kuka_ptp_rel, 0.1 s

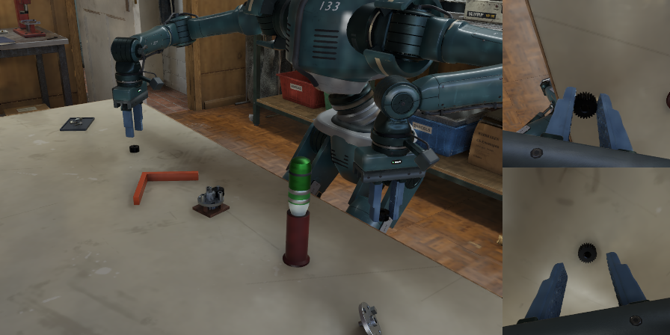R joints 63 63 -69 104 -102 89 -93, 437 -323 64, 0 0 -100, 74 67 0, 46. L joints 101 99 -113 132 -100 83 -80, 278 390 78, -1 1 -100, 91 -41 -1, 25. Torso joints 328. Base. Camera 923 886 499, -54 -75 -40, -81 58 0

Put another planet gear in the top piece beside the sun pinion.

R: PTP_REL {A1 -0.28, A2 -0.02, A3 -0.12, A4 -0.30, A5 -0.03, A6 -0.37, A7 -0.11}
L: PTP_REL {A1 -0.67, A2 -2.90, A3 0.32, A4 2.84, A5 -0.22, A6 -0.38, A7 5.79}
L: GRIP(20.3)
